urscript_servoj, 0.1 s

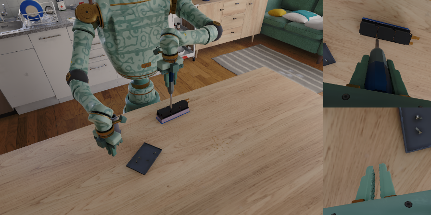R joints 47 28 -30 63 77 -113 106, 548 -344 820, 0 0 -100, 85 53 0, 10. L joints 79 13 -77 97 118 -126 -51, 429 7 986, -1 0 -100, -7 100 0, 29. Torso joints 356. Base. Camera 1171 -382 1517, -71 32 -63, 45 89 -5
servoj([0.8180, 0.4963, -0.5307, 1.1021, 1.3414, -1.9730, 1.8426]) # right
rq_move(232) # right
servoj([1.3741, 0.2208, -1.3445, 1.6882, 2.0659, -2.1925, -0.8869]) # left
rq_move(188) # left
set_torso([0.356])
set_base([0.000, 0.000, 0.0000])

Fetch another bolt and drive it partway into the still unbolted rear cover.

servoj([0.8247, 0.4913, -0.5452, 1.1019, 1.3483, -1.9647, 1.6857]) # right
servoj([1.3761, 0.2210, -1.3445, 1.6891, 2.0684, -2.1932, -0.8855]) # left
rq_move(255) # left
